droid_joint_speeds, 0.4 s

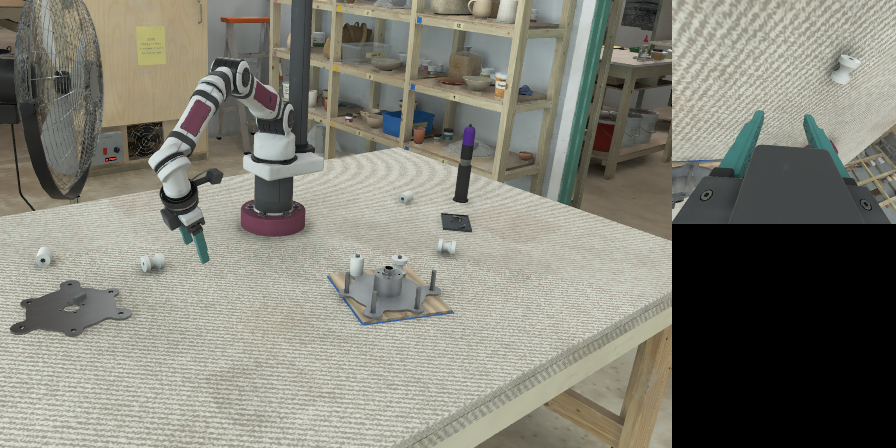R joints 55 57 64 -37 106 2, 222 -343 858, -32 36 -88, -95 -6 31, 54. Camera 1332 -920 1419, -70 60 -37, 63 77 6

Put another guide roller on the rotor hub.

[0.68, 0.23, -0.29, 0.09, 0.36, -0.81, 0.31]
